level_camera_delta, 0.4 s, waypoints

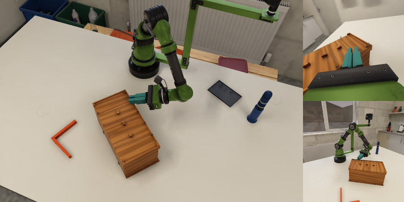R -73 845 605, -96 26 5, 5 0 100, 6. Camera 1014, 1 82 58, 100 -1 0

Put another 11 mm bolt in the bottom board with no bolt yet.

R500500500500500500514
